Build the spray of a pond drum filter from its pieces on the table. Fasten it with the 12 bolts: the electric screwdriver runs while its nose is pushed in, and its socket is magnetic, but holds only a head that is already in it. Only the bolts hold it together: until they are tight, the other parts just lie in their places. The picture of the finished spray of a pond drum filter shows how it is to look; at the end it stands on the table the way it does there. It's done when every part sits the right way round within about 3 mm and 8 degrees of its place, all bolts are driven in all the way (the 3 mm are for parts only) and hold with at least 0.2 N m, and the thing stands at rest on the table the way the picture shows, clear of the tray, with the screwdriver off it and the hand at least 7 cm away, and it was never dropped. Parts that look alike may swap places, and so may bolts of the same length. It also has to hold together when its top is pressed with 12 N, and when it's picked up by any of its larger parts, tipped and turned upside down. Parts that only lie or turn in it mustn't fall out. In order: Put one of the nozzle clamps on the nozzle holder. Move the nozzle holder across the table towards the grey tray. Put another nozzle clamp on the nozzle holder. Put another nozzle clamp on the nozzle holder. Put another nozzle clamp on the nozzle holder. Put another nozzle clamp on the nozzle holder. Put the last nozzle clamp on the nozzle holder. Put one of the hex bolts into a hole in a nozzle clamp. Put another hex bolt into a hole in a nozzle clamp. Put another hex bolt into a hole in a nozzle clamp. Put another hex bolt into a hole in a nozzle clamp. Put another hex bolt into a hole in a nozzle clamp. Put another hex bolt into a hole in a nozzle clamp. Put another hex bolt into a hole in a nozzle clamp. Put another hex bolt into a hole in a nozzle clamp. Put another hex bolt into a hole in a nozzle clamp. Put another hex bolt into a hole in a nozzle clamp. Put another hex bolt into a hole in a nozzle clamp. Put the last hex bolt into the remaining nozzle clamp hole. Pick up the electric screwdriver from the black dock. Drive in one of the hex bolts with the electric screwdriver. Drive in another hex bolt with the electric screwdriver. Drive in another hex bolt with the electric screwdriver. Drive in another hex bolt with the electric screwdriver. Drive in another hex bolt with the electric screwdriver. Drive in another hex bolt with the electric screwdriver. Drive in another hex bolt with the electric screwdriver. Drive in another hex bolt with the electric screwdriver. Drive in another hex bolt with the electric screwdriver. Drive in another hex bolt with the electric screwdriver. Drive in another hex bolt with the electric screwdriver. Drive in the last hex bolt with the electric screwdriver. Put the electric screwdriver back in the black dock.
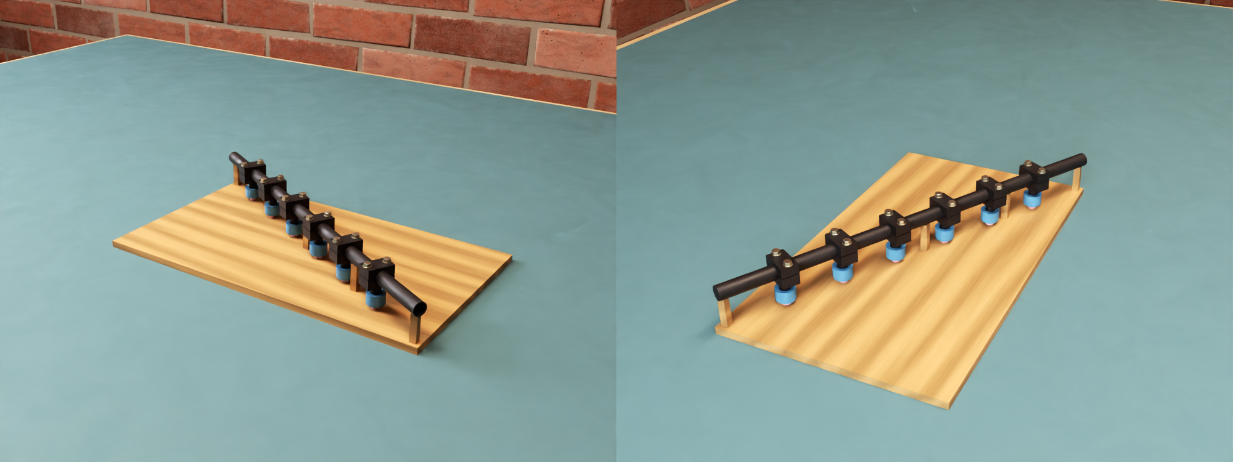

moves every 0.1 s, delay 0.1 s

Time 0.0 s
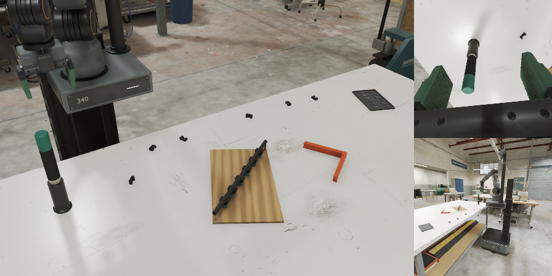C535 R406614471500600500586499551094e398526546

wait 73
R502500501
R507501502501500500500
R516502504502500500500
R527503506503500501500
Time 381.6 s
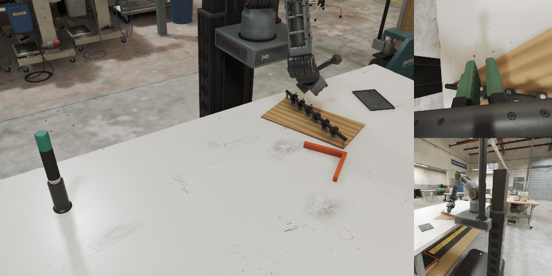C535 R599661564543569559552534422012e565559585

R538498507502491525500
R539499509498492526500
R539500511494493526500
R538501513491494525500
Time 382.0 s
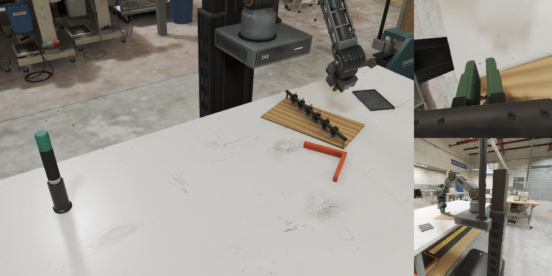C535 R616660567505578562544554429012e583562589

R538503514487494523500
R539506516484495521500
R540507520481496518500
R539509523479497516500
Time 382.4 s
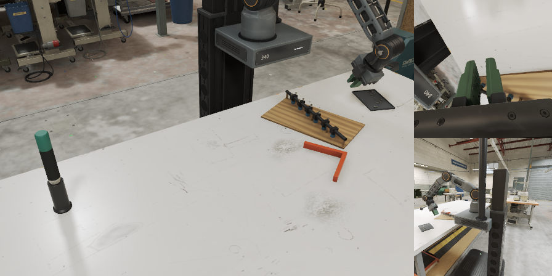C535 R633662574471585544532551420012e600565598

R537511524477498512500
R536514525475498509500
R534516525475499505500
R532519525477499502500
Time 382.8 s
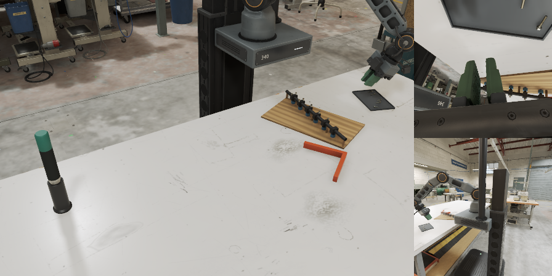C535 R650667585455589511528525407012e613569612

R524521520482499500500
R516522515487500499500
R508518508492500499500
R503512502
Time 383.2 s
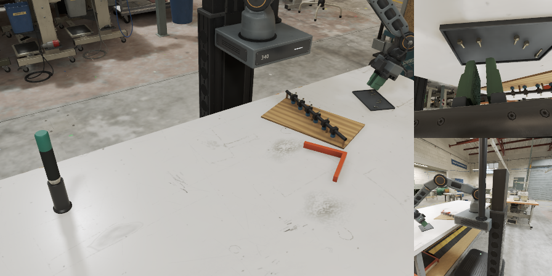C535 R659676594454588488529502404012e622576622

R501507500
R500503500
R499501500
hold
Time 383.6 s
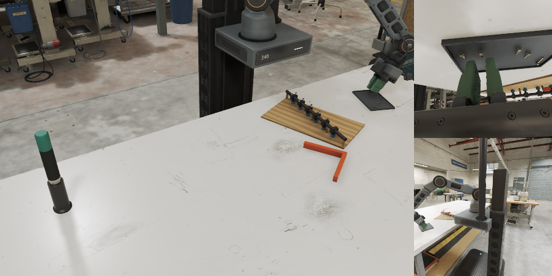C535 R659679594455588487529501404012e623579623

hold
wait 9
R501502500500502500500
R501505500500503500500
R501506499500503500500
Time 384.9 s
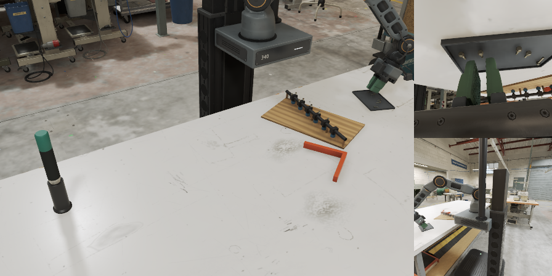C535 R659679594455588487528501404012e623579623

R501505499
hold
R500502500
hold
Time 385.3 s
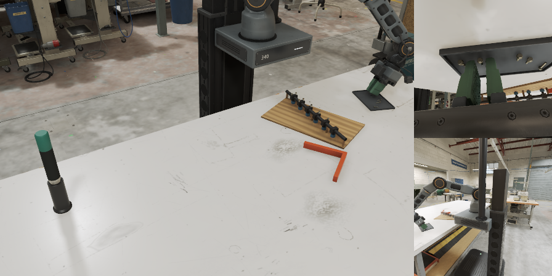C535 R660682593454588489525501403012e623581622

R500501499
R500501499500500500488
hold
R500500500
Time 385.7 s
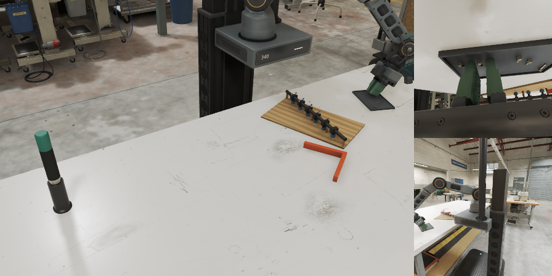C535 R660682593454588489525501403012e623582622

hold
hold
hold
R500499500
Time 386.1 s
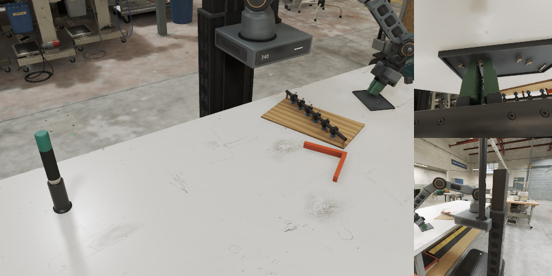C535 R660682593454588489525501403006e623582622

R500494500
R500488500
R500487500
R500489500
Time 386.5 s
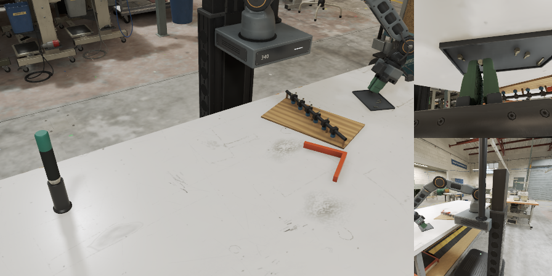C535 R660679593454588489525501403006e623580622

R499494500
hold
hold
hold
hold
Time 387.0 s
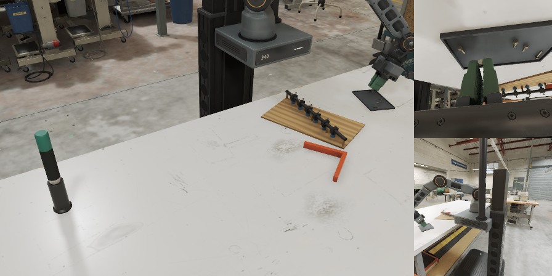C535 R660677593454588489525501403006e622578622

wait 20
R498495499501500500500
R495489497503500500500
R486484492510501500500
R475481486518501500500
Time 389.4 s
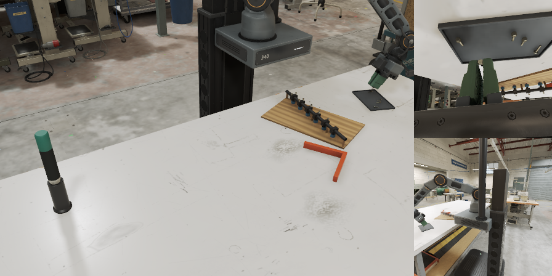C535 R658673592454589492525504403006e621576622

R466481480524502497500
R460484478526502493500
R457488478526503489500
R457492478525503486500
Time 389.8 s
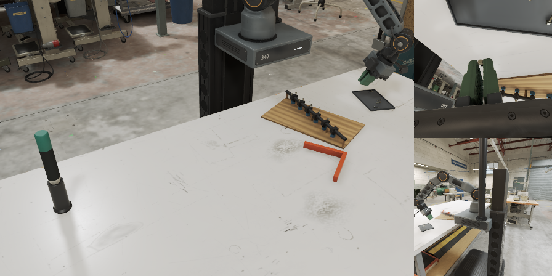C535 R643666584461589525525536410006e611567610

R458494478522503482500
R459495479519504479500
R458495480515505477500
R457496480512506475500
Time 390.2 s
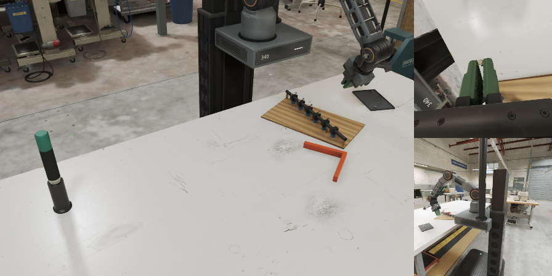C535 R624663574489583555533555423006e596563597

R458497479508506473500
R459499479504507473500
R460501479499508473500
R460503479495509473500
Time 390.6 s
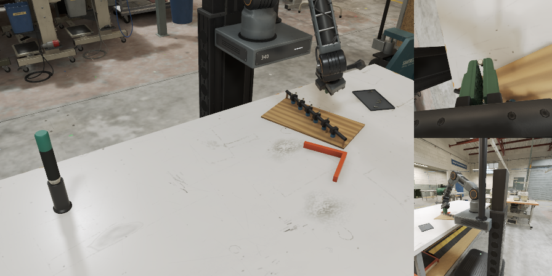C535 R606662564528574561546546424006e577561587

R460504479491510474500
R461505479488511476500
R465507481487511479500
R471510483487510484500
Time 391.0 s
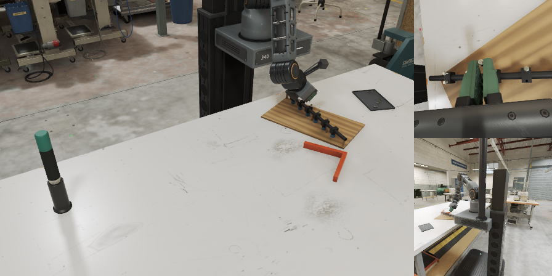C535 R589664555564564544545515412006e557562582

R481512488490508490500
R491511494494504495500
R497508498
R500504499
